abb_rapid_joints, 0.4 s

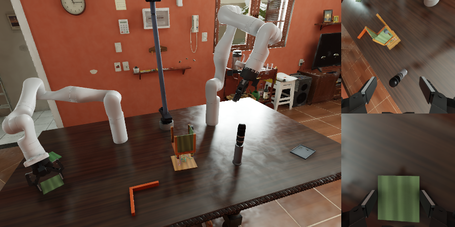R joints -99 77 -79 104 69 64 26, 352 -662 18, 19 18 -97, 43 -90 -8, 85. L joints -25 10 -19 97 -22 77 147, 424 257 331, 0 -43 -90, -71 64 -30, 85. Camera 1140 -254 665, -87 22 -43, 27 96 -5
T_ROB_R: MoveAbsJ [-99.0,77.1,-78.5,104.2,69.5,64.5,26.2], vmax, fine, tool0;
T_ROB_R: g_MoveTo 85.4;
T_ROB_L: MoveAbsJ [-24.9,10.0,-18.7,97.3,-22.2,77.1,146.9], vmax, fine, tool0;
T_ROB_L: g_MoveTo 85.4;

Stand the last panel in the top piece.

T_ROB_R: MoveAbsJ [-99.9,76.8,-78.1,108.5,74.1,61.7,22.2], vmax, fine, tool0;
